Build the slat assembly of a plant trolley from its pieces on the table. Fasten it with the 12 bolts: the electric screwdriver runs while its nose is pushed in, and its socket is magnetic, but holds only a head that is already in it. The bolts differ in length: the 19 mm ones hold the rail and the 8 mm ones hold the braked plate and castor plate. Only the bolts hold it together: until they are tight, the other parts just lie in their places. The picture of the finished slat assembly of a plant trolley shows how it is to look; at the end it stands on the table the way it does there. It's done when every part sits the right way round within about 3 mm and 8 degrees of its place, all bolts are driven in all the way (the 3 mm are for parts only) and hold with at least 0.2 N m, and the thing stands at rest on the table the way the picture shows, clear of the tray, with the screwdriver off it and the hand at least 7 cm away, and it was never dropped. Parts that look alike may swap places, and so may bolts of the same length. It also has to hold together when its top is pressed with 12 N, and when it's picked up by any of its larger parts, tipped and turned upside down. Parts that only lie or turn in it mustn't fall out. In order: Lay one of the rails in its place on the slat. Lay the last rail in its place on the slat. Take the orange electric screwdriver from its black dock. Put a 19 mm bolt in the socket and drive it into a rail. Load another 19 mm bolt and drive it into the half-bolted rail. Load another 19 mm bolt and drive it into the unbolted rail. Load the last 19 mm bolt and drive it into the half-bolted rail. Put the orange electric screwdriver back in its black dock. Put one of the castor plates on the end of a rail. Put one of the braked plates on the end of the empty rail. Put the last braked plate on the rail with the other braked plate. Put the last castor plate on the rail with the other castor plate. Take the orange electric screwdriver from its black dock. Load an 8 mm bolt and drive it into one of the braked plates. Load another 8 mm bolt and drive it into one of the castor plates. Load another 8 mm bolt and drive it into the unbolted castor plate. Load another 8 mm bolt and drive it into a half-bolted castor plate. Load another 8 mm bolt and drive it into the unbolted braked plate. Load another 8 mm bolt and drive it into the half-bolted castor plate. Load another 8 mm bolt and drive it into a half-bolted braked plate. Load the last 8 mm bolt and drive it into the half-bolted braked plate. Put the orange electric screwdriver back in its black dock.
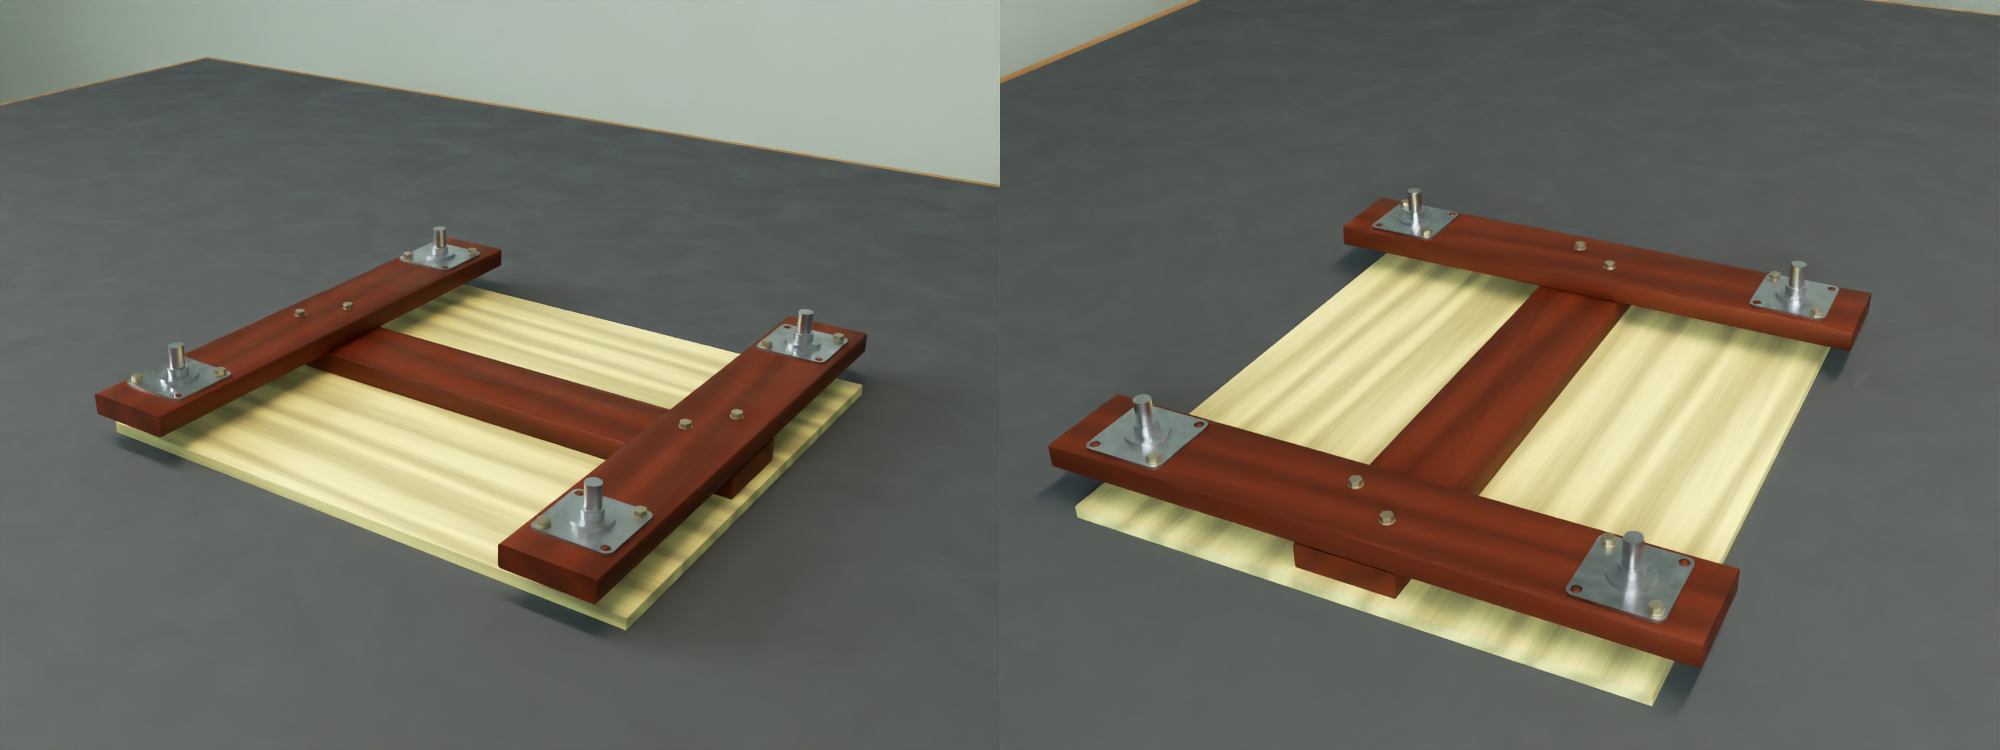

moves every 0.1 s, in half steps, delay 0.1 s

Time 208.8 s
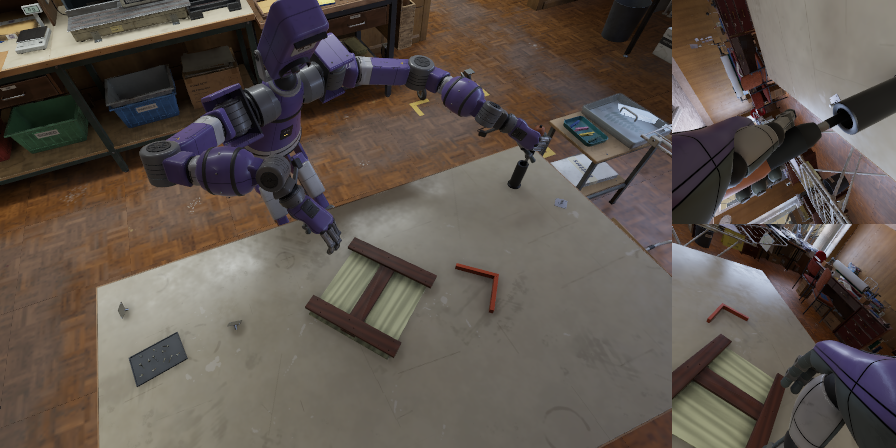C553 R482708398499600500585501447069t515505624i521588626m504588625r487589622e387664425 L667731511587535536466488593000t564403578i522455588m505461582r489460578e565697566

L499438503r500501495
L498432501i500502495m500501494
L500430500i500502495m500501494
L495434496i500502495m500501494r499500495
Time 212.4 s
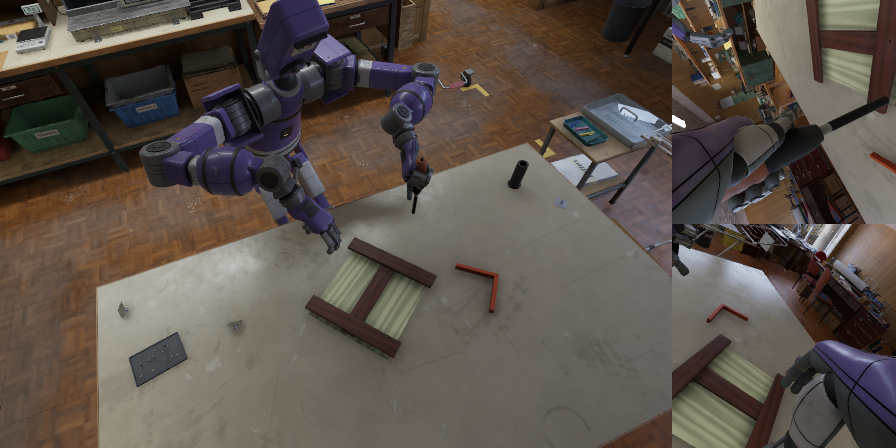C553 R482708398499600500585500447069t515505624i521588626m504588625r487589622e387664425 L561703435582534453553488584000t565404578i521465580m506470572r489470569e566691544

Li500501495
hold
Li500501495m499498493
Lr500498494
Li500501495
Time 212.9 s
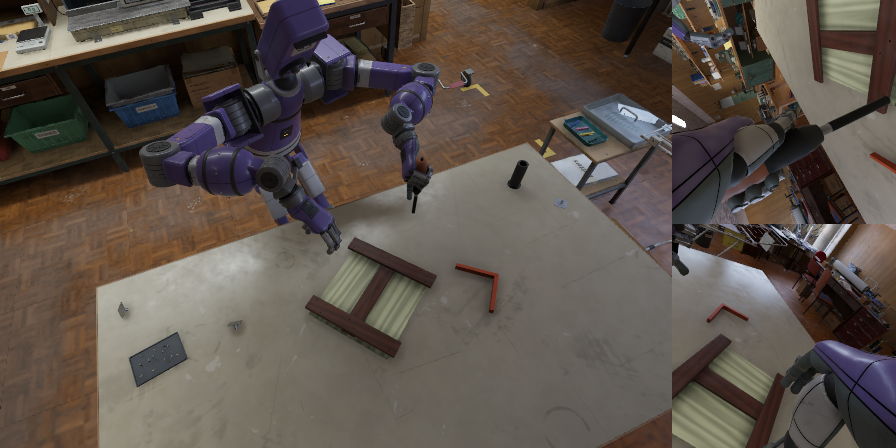C553 R482708398499600500585501447069t515505624i521588626m504588625r487589622e387664425 L561703435581534453553488584000t565404578i521465579m506470572r489470569e566691544

hold
Lr499498494
Li500501495
Lm499498493
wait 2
Li500501495r499498494
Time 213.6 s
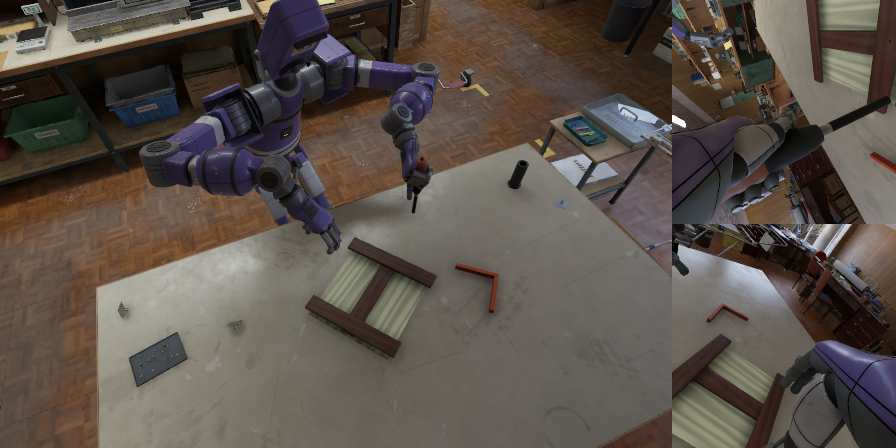C553 R482708398499600500585501447069t515505624i521588626m504588625r487589622e387664425 L561703435582534453553488584000t565404578i522466578m506470572r489470568e566691544

hold
hold
Lm499498493
Li500501494
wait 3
Lm499498493r500498494
hold
hold
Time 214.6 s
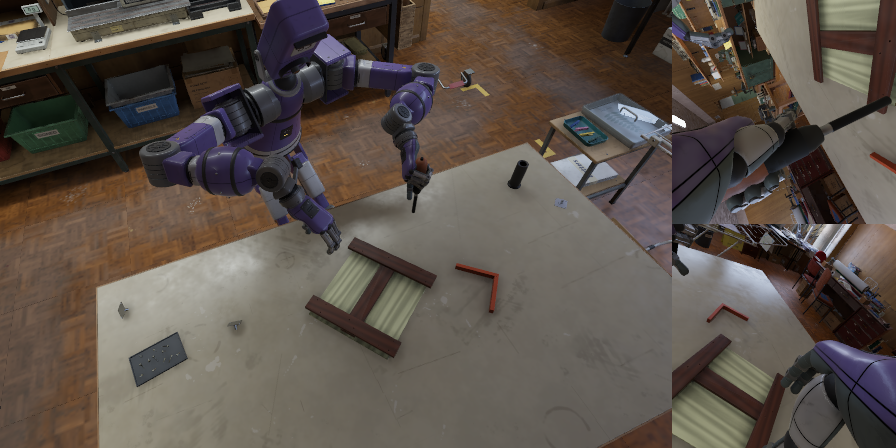C553 R482708398499600500585500447069t515505624i521588626m504588625r487589622e387664425 L561703435582534453553488584000t565404578i522466578m506471571r490471568e566691544

Lr499498494
hold
Lm499498493
hold
hold
Lr499498494
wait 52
Rt500497500i499504500m500491498r500496499
Rt500491501i497510500m500473486r500477493
Rt500486500i495514499m501459464r502455472
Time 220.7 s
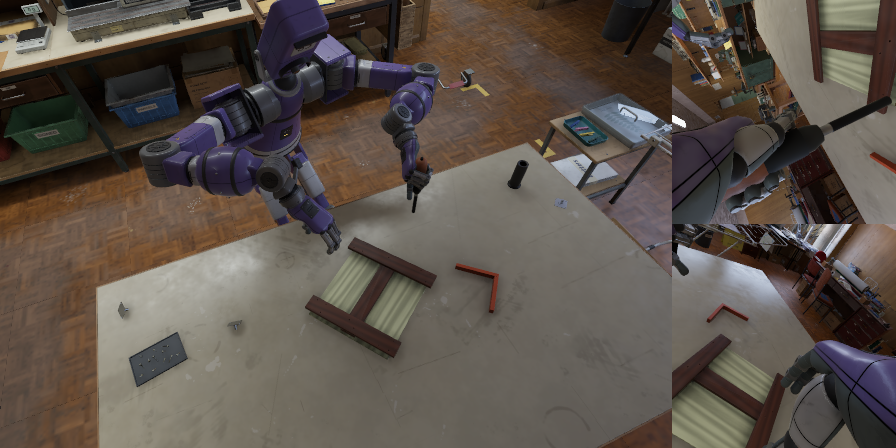C553 R482708398499600500585501447068t515505624i520589626m504587625r487588621e387664425 L561703435582534453553488584000t565404578i522466578m506471571r489471567e566691544

Rt501486499i496513498m502466458r502458454
Rm502483469r503476454
Rt500496499
Rm500499493r500500491
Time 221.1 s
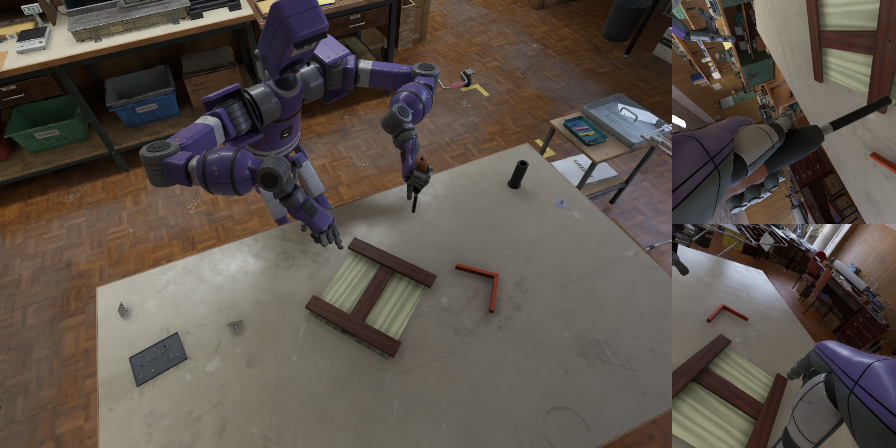C553 R482708398499600500585500447070t515489623i516605624m506544582r490540577e387664425 L561703435582534453553488584000t565404578i522466578m506471571r489471567e566691544

Rm500500495r500500497
hold
hold
hold
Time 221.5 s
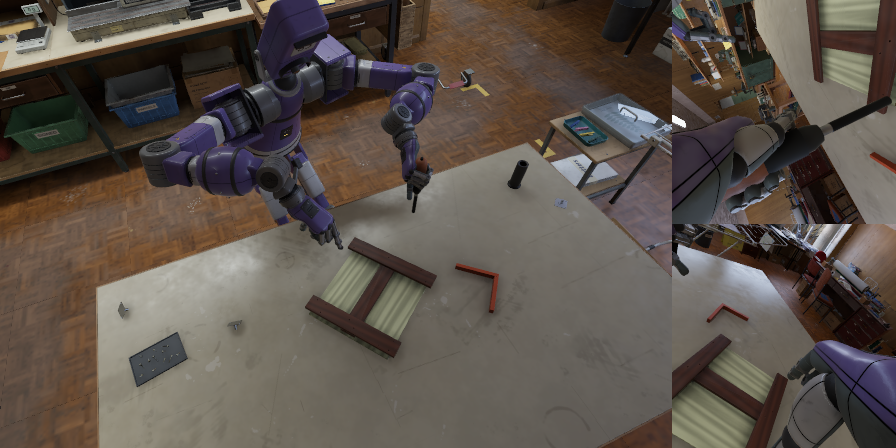C553 R482708398499600500585500447072t515488623i516605624m506543575r490540567e387664425 L561703435582534453553488584000t565404578i522466578m506471571r489471567e566691544

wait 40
R500502500t500503501i500497501
R500508500t500508501i500492501
R498518501t500511501i500488501
R498534501t500512500i500490500
R500552500t500510498
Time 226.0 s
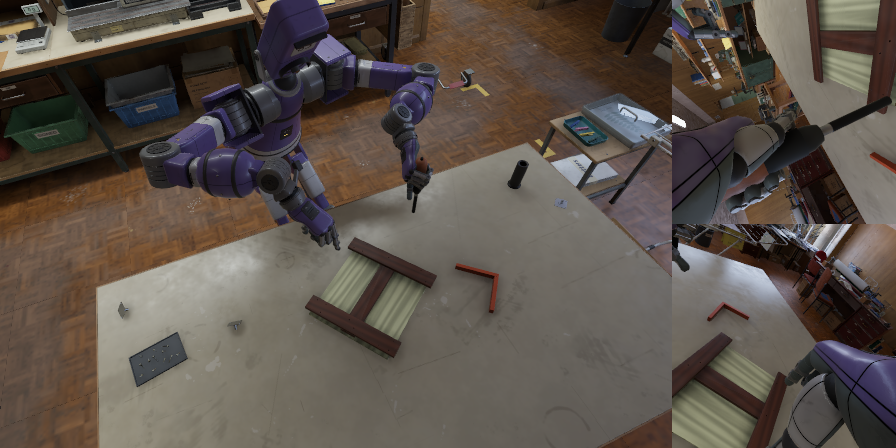C553 R482710398499600500585501447059t515495624i515596627m506543575r490540566e387664425 L561703436582534453553488584000t565404578i522466578m506471571r489471567e566691544

R503570501t500510492i500493491e502518495
R504580503t501513483i500489483
R502576504i500489483
R501568502500502500500t500510490i501491490
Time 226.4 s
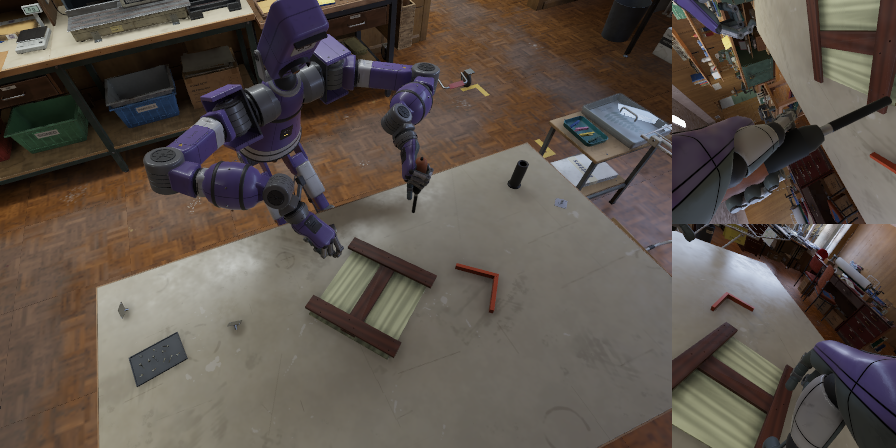C553 R482725398499600500585501447034t517513613i516580614m506543575r490540566e388668423 L561703435582534453553488584000t565404578i522466578m506471571r489471567e566691544

R500554500t500511496i501490497
R501544502t501511499i502489500
R501528502t501510499i501488500
R501516502t501506500i501495500
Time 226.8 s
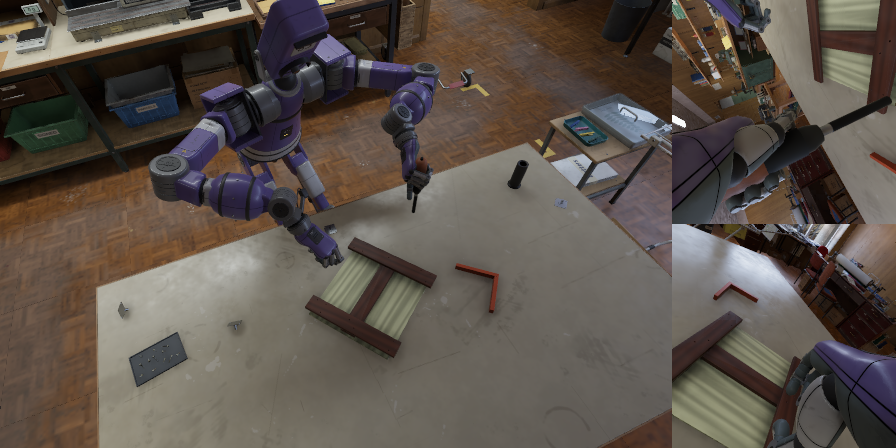C553 R482736398499600500584501446018t517524607i517570608m506543575r490540566e389673422 L561703435582534453553488584000t565404578i522466578m506471571r489471567e566691544

Ri501495500
R498502501t500504500
Rt499495499i500496499m500500499r500501499
Rt500499499i501494498m500500497r500500497
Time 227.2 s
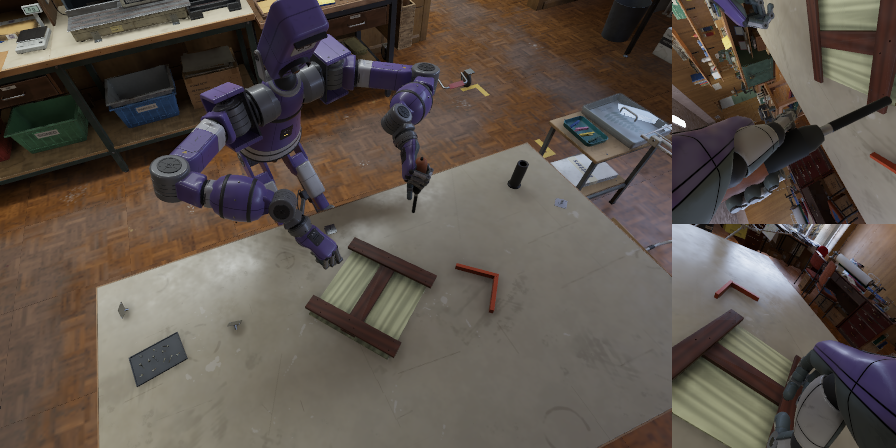C553 R482738398499600500584501446007t517531607i518562608m506543574r490540566e389674422 L561703435582534453553488584000t565404578i522466578m506471571r489471567e566691544

Rt500501499r500500497
Rm500500497r500500497
Rt501503499i500499499m500500497r500500497
Rt500502501i499504502m500500502r500500503
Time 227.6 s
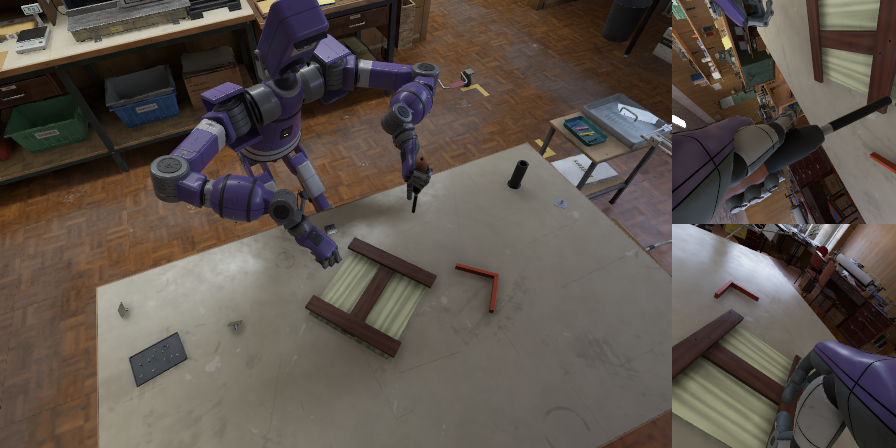C553 R482738398499600500584501446004t517531606i519557606m506543571r490540563e389674422 L561703435582534453553488584000t565404578i522466578m506471571r489471567e566691544

Rm500500502
Rm500500503
Rm500500502
Re496520497
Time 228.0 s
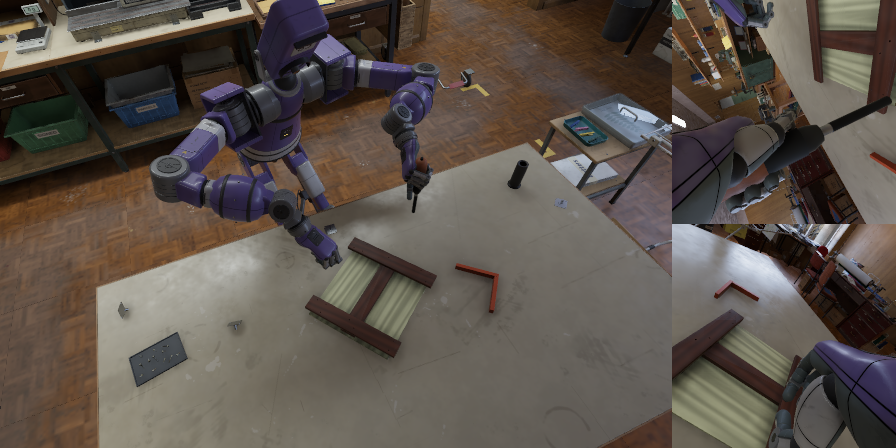C553 R482738398499600500584501446004t517533607i518561608m506543572r490540566e389674422 L561703435582534453553488584000t565404578i522466578m506471571r489471567e566691544

Re494538497
Re493544499 Le499498498
R500500500e495544498
Re496538500 Le500494500
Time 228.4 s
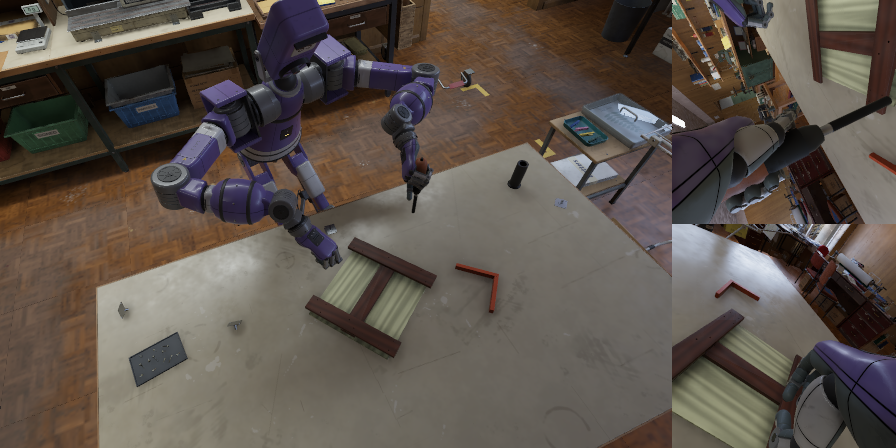C553 R482737398499600500584500446004t517533607i518561608m506543574r490540566e388681422 L561703435582534453553488584000t565404578i522466578m506471571r489471567e566691544

Re498544501
Re499538503
Re501542502
Re502542504
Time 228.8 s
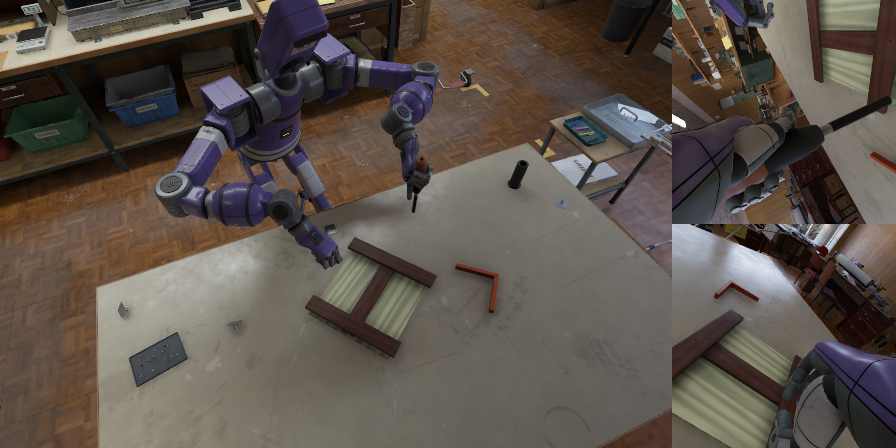C553 R482738398499600500584501446004t517533607i518561608m506543574r490540566e387689422 L561703435582534453553488584000t565404578i522466578m506471571r489471567e566690544

Re503544505
Re505540504
hold
R500500500
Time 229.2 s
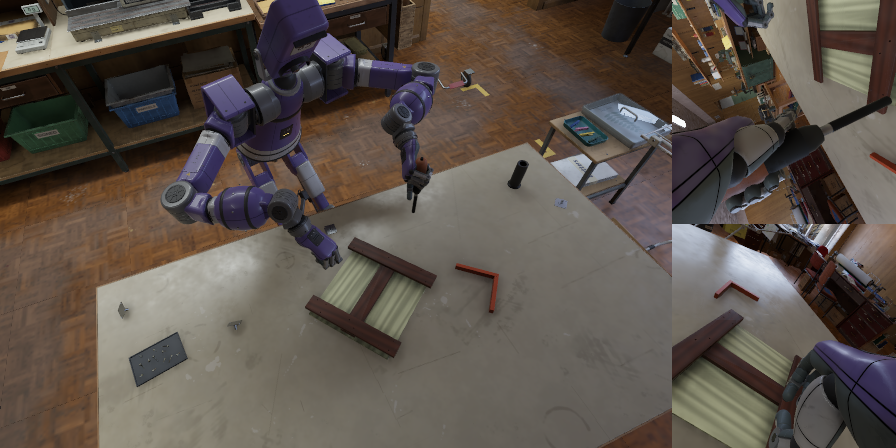C553 R482738398499600500584501446004t517533607i518561608m506543574r490540566e388698423 L561703435581534453553488584000t565404578i522466578m506471571r489471567e566690544

hold
hold
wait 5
B500498499
B499495498
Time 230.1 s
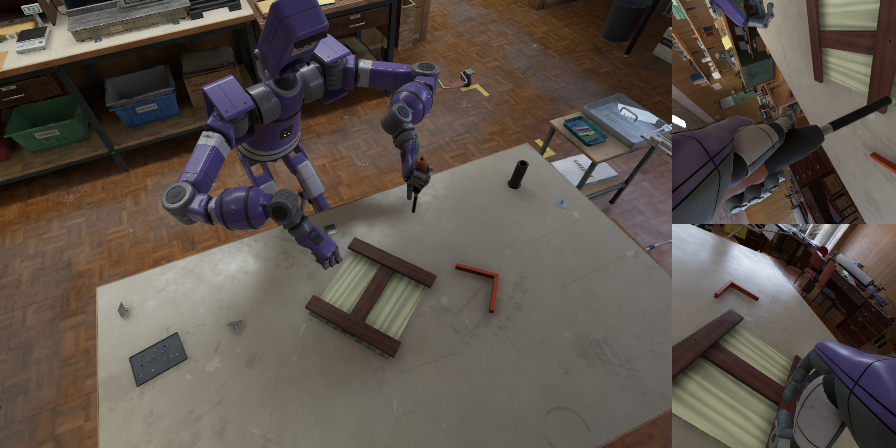C553 R482738398499600500584501446004t517533607i518561608m506543574r490540566e388699423 L561703435581534453553488584000t565404578i522466578m506471571r489471567e566690544

B499491496
B498488495
B498484493
B497481492
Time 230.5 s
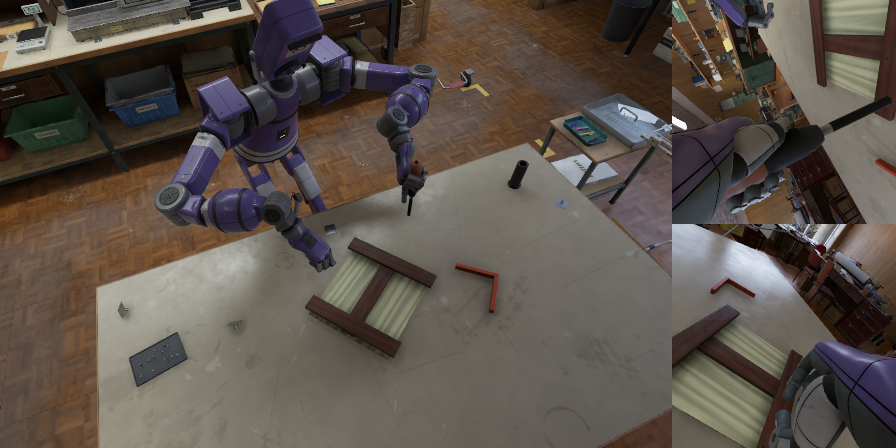C553 R477738396499600500583501445004t517533607i518561608m506543574r490540566e384699421 L556703432581534452554488583000t565404578i522466578m506471571r489471567e563690541

B497477490
B496475489
B496472487
B496469486
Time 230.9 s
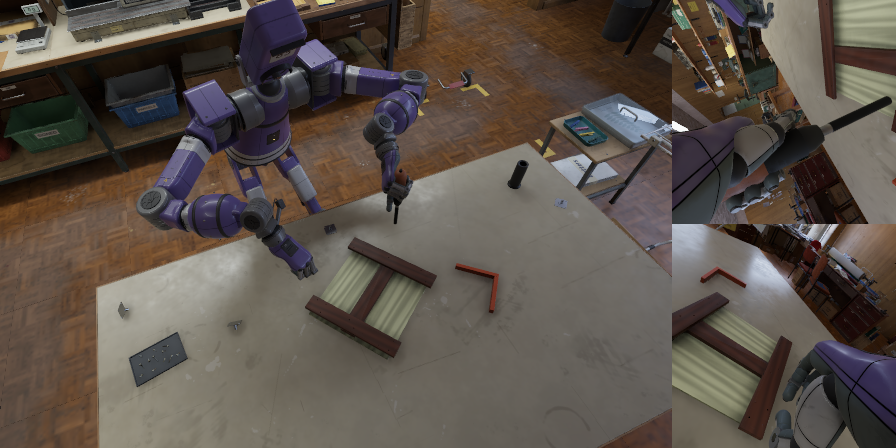C553 R464738390499600500582501442004t517533607i518561608m506543574r490540566e372699418 L544703423579534450557488582000t565404578i522466578m506471571r489471567e554690533

B495467485
B495466485
B494464484
B494462484
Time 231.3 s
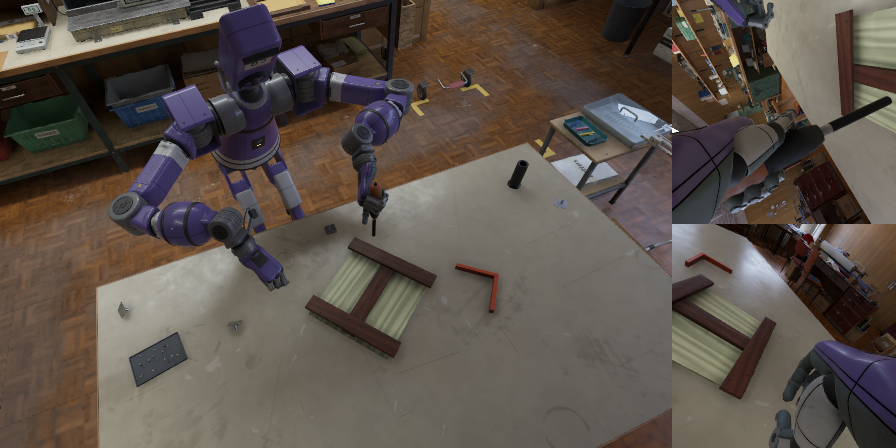C553 R444738382499600500579501439004t517533607i518561608m506543574r490540566e355699415 L526703412577534446560488579000t565404578i522466578m506471571r489471567e542690521

B494461483
B495461483
B494461483
B494460483
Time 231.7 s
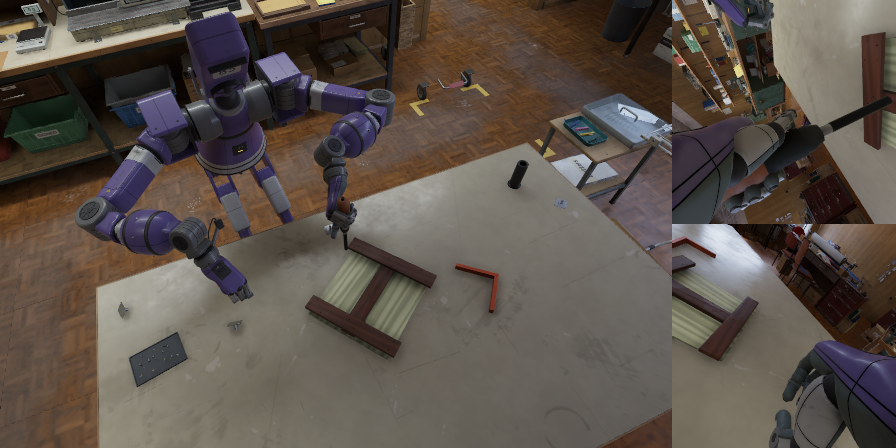C553 R421738374499600500576501435004t517533607i518561608m506543574r490540566e334699411 L505703400574534443564488576000t565404578i522466578m506471571r489471567e526690508

B494462483
B494462483
B494463483
B495463484
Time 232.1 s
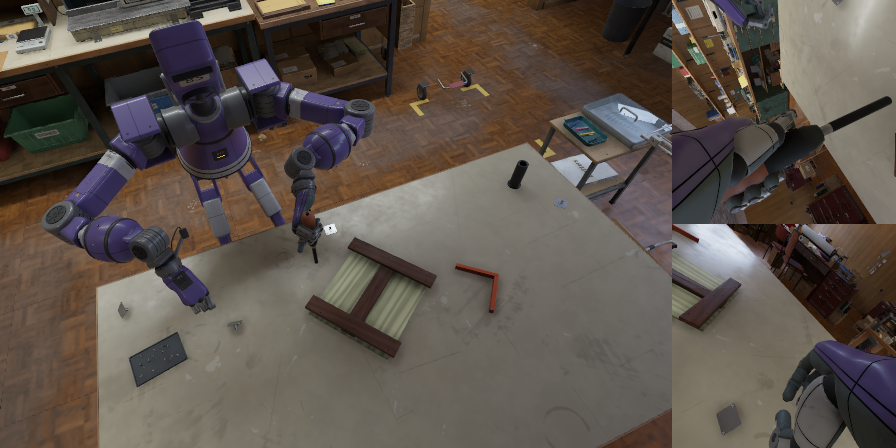C553 R398738367499600500572501431004t517533607i518561608m506543574r490540566e313699409 L483703389571534439568488572000t565404578i522466578m506471571r489471567e510690496

B495465485
B495468486
B496471487
B496473488
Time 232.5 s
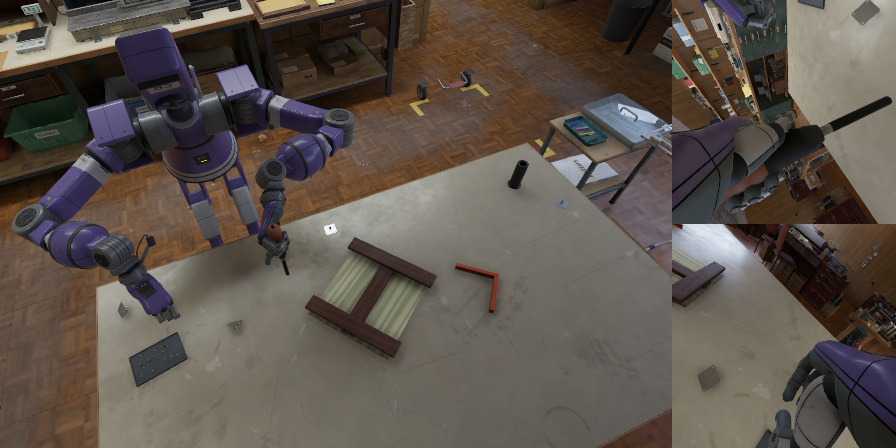C553 R377738362499600500569501428004t517533607i518561608m506543574r490540566e294699407 L463703380569534436571488569000t565404578i522466578m506471571r489471567e494690485

B496476489
B497479490
B498482492
B498485494
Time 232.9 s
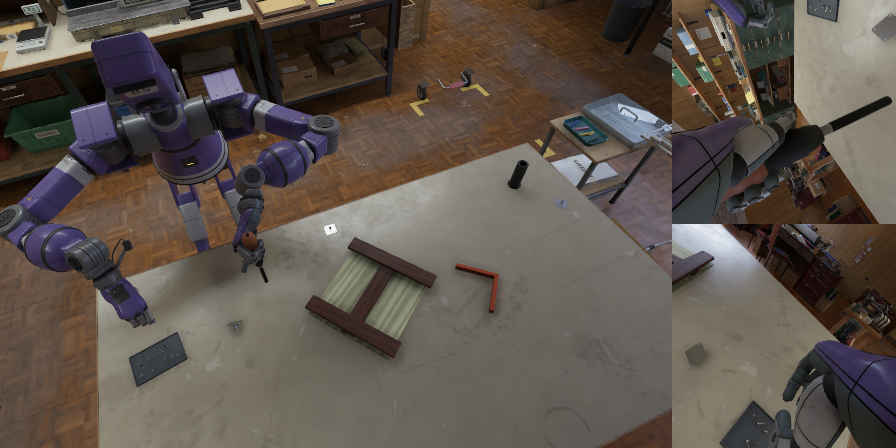C553 R364738359499600500567501426004t517533607i518561608m506543574r490540566e280699407 L450703375567534434573488567000t565404578i522466578m506471571r489471567e483690478

B498488495
B499492496
hold
hold
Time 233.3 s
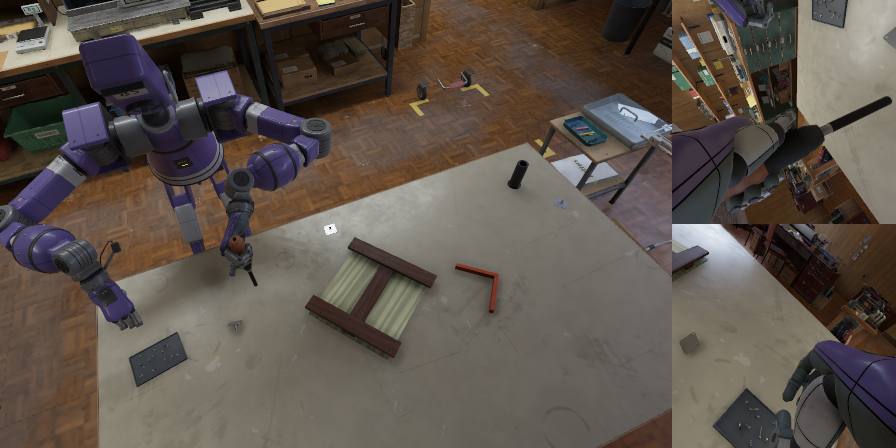C553 R357738358499600500566501425004t517533607i518561608m506543574r490540566e273699407 L443703372566534433574488566000t565404578i522466578m506471571r489471567e477690475

hold
hold
hold
hold
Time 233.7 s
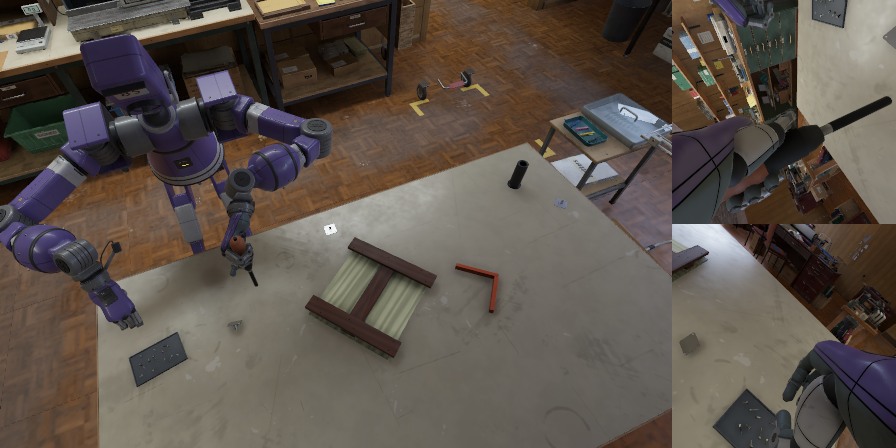C553 R357738358499600500566501425004t517533607i518561608m506543574r490540566e273699407 L443703372566534433574488566000t565404578i522466578m506471571r489471567e477690475

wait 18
R499502498
R495506494
R489512488502500499500
R480524474503500496500
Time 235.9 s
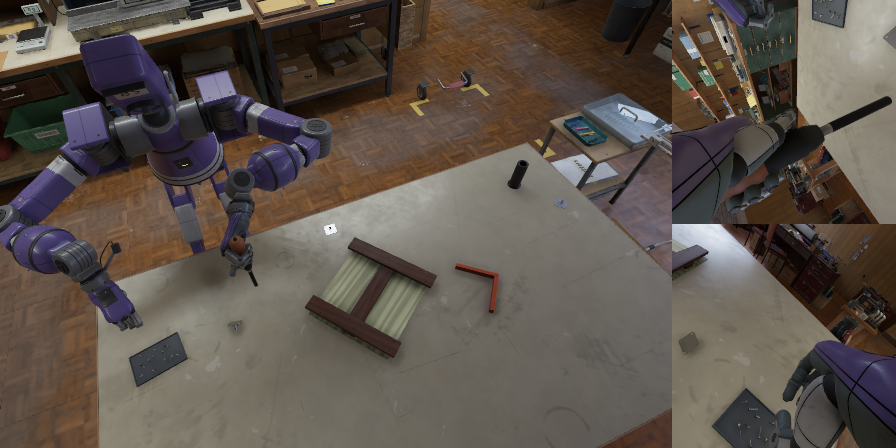C553 R357738357499600500566501425004t517533607i518561608m506543574r490540566e273699407 L443703372566534433574488566000t565404578i522466578m506471571r489471567e477690475

R469534462503500494500
R457546453503500494500
R451550446505500493500 Lm499498493
R454548447506500495500
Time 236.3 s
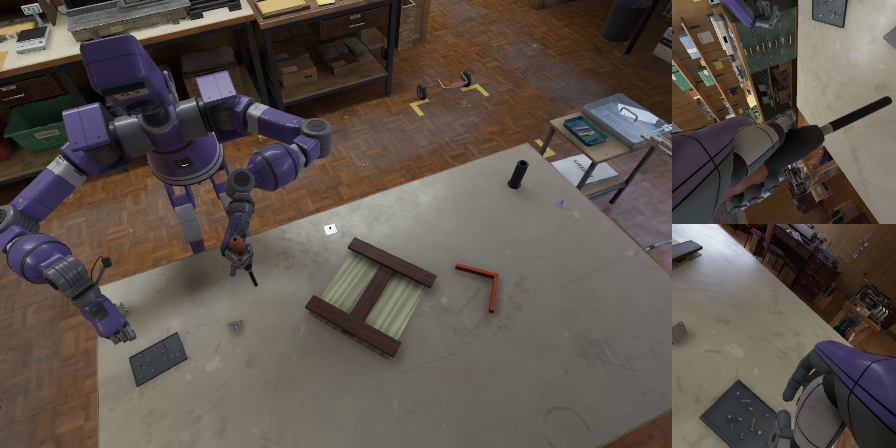C553 R351745350503600503566500425004t517533607i518561608m506543574r490540566e271701409 L443703372565534433574488566000t565404578i522466578m506471571r489471567e477690475

R461542455504500495500
R469532467503500496500
R473526474501500497500
R482516482
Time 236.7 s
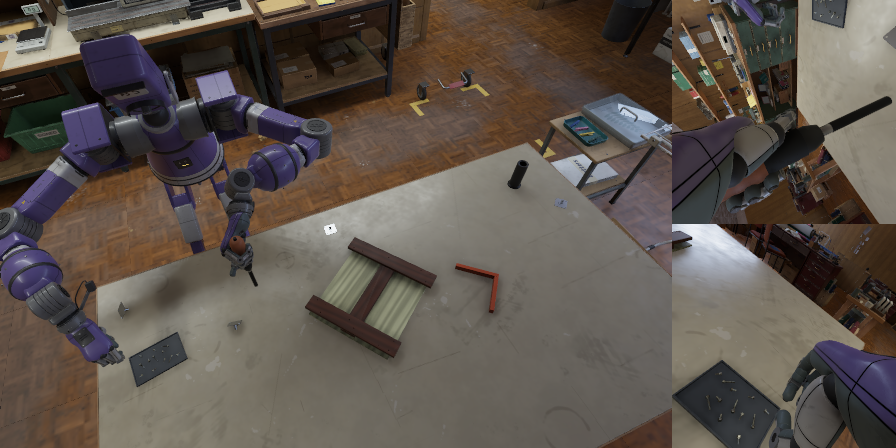C553 R342755340506600507566501425004t517533607i518561608m506543574r490540566e272704409 L443703372565534433574488566000t565404578i522466578m506471571r489471567e477690475

R490510489
hold
R498502501
hold
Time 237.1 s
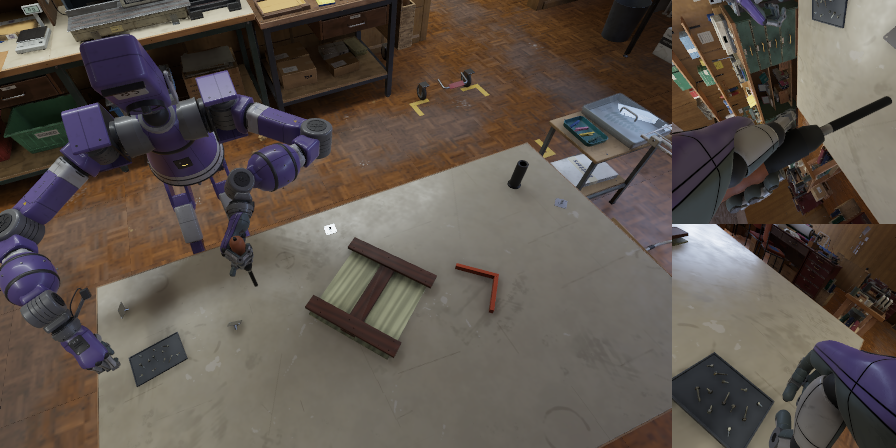C553 R339757338507600507566501425004t517533607i518561608m506543574r490540566e272705409 L443703372566534433574488566000t565404578i522466577m506471571r489471567e477690475

hold
hold
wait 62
R505504504502504499500
R507510510501508497500
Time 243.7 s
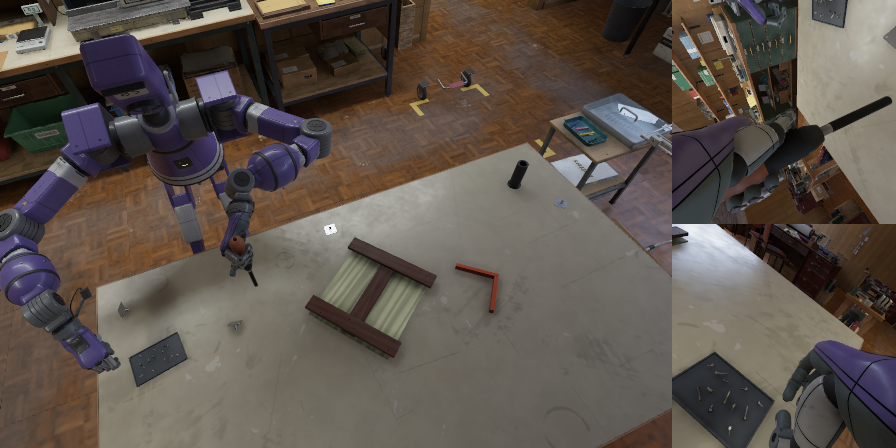C553 R339757338507600507566501425004t517533607i518561608m506543574r490540566e272705409 L443703372566534433574488566000t565404578i522466577m506471571r489471567e477690475

R512514514501514497500
R514516518501522497500
R516522521502530499500
R518526525503534496500e496504505
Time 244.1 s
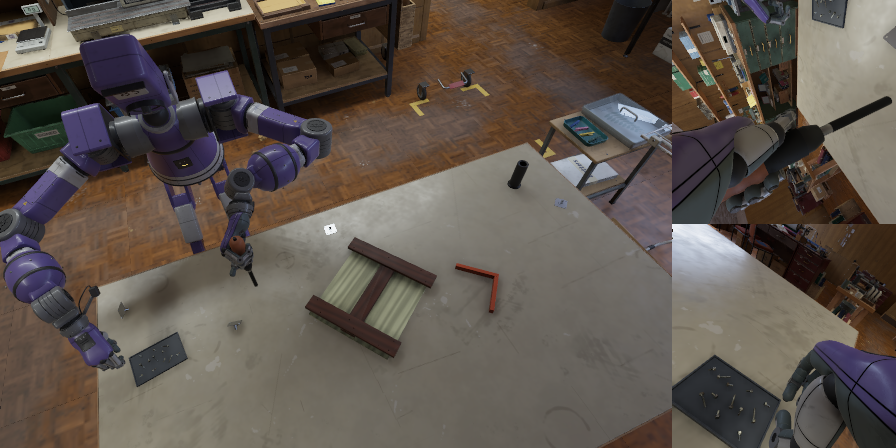C553 R342760340509599507558500419004t517533607i518561608m506543574r490540566e271706410 L443703372566534433574488566000t565404578i522466577m506471571r489471567e477690475

R521524527502536495500
R523522526502538495500
R524524528503538496500
R522524525500534496500
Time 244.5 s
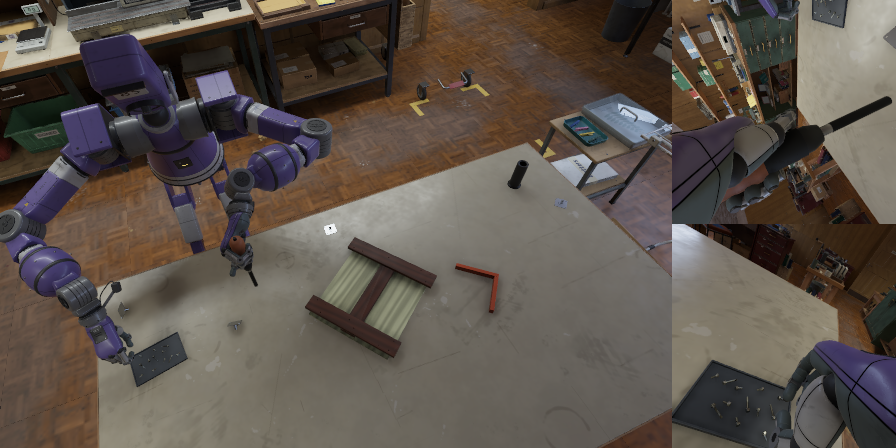C553 R346765346514599505535500406004t517533607i518561608m506543574r490540566e271708411 L443703372566534433574488566000t565404578i522466577m506471571r489471567e477690475

R521522523500530496500
R517518520501528497500
R513516516501522497500
R512514514501516497500
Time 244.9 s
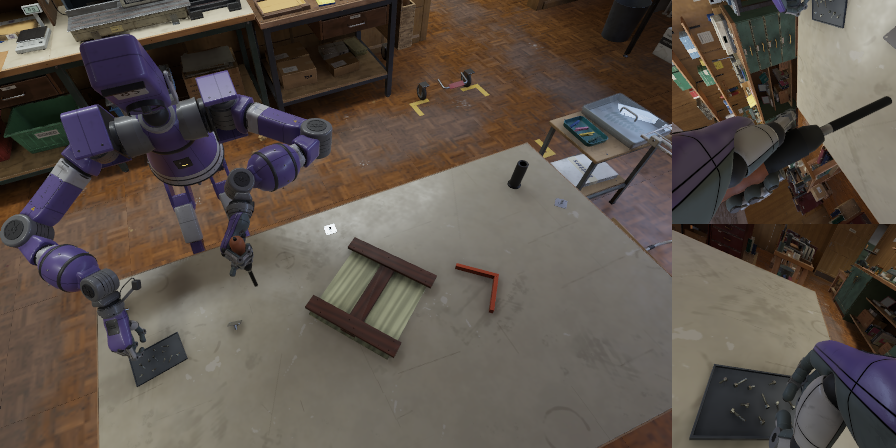C553 R351769350517598502512500401004t517533607i518561608m506543574r490540566e273713412 L443703372566534433574488566000t565404578i522466577m506471571r489471567e477690475

R507510510500510500500
R506508508500506500500
R503504505
hold
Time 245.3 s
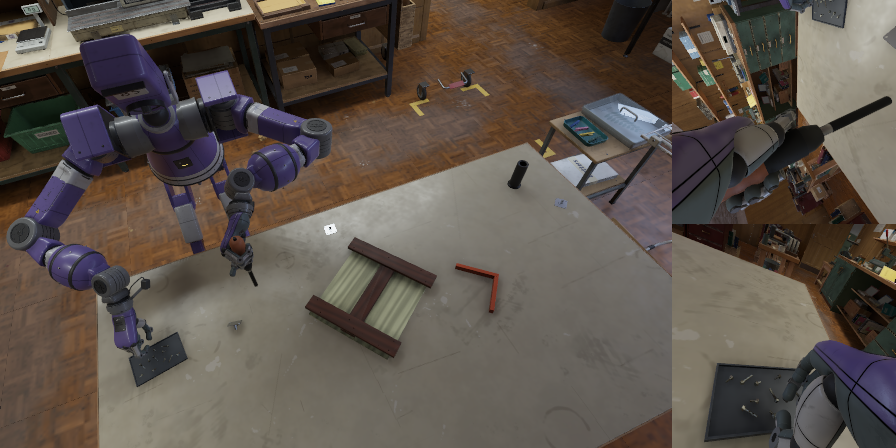C553 R353772353518598500503500400004t517533607i518561608m506543574r490540566e275716412 L443703372566534433574488566000t565404578i522466577m506471571r489471567e477690475

R500500500
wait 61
R503502501t500501499i500498499
R510506502t500504498i500496498m500500499r500500499
R519514501500502500500t501506497i501494497m500500497r500500497
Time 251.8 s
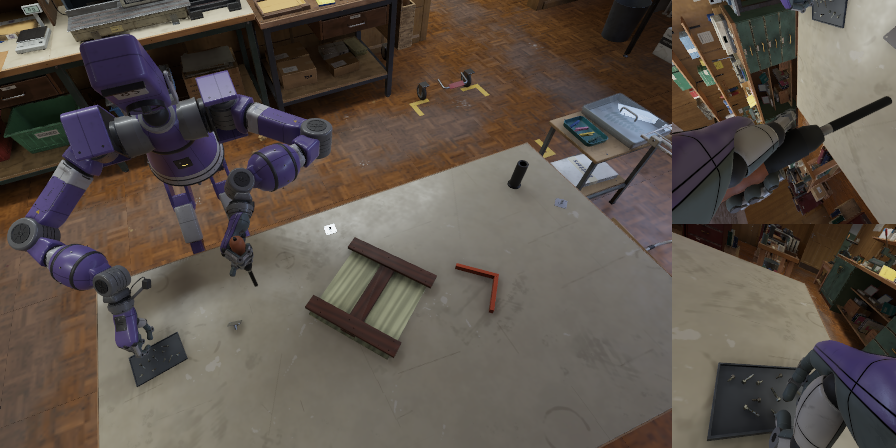C553 R353772353519598500503500400004t517533606i518561608m506543574r490540566e275716412 L443703372566534433574488566000t565404578i522466577m506471571r489471567e477690475

R529520503t501507497i501494497
R531522504t500503499i500497499m500500497r500500497
R522520504t500503499i500497499m500500497r500500497
R511518503t500502500m500500497
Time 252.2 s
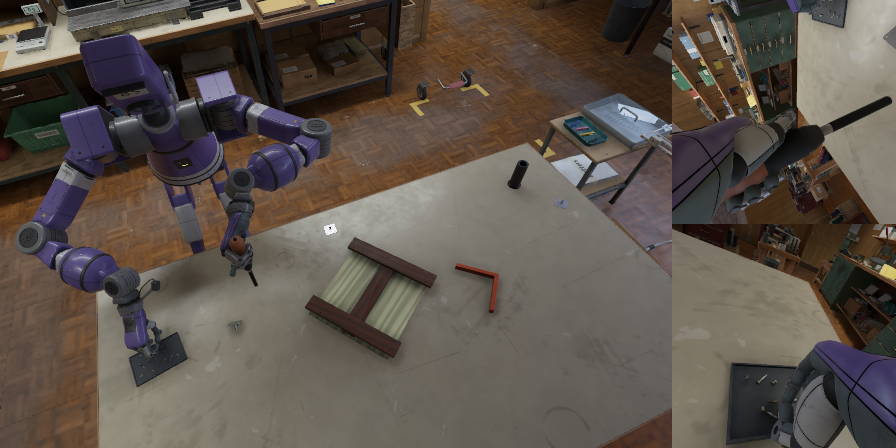C553 R358776353519598500502500400000t518540603i519554605m506543571r490540563e280720410 L443703372566534433574488566000t565404578i522466577m506471571r489471567e477690475

R504518503t500503499i500497499m500500497r500500497
R501516502t500503500i500497500m500500497r500501497
R504510503m500500497
R507506501t501504499i501497499m500500497r500501498
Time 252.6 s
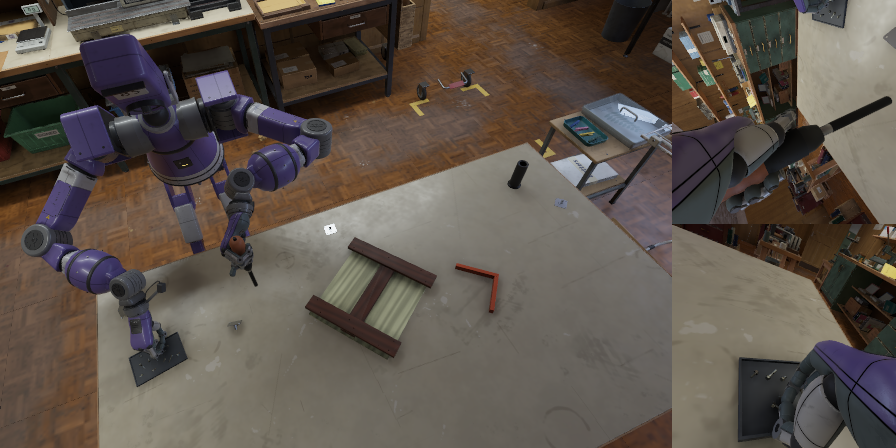C553 R360779354518598500502500400000t518541604i519553605m507543567r490540560e282722411 L443703372566534433574488566000t565404578i522466577m506471571r489471567e477690475

R509504500t501505498i501496498m500501498r500501498e508498494
R512502501m500501498
R511500499m500501499r500501499
R509502500m500501499r500501499
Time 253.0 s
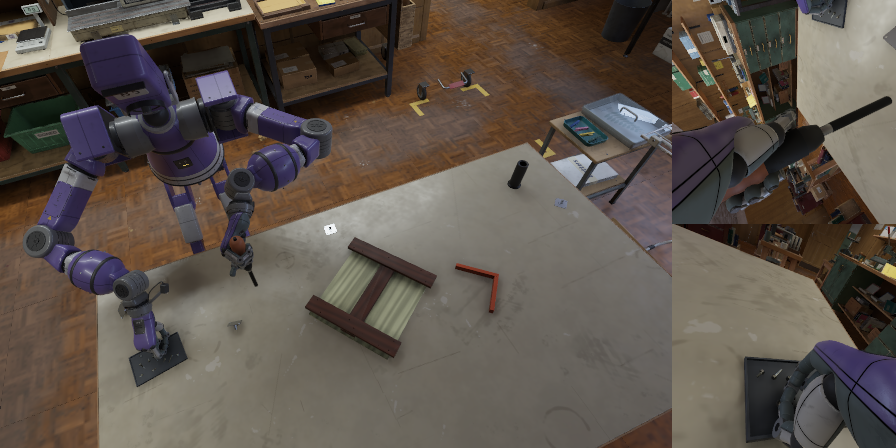C553 R362781354519598500502500400000t518541605i520552606m507544564r490542557e283722410 L443703372566534433574488566000t565404578i522466577m506471571r489471567e477691475

R509500500r500501499
R512500501
R512500501
R509496500
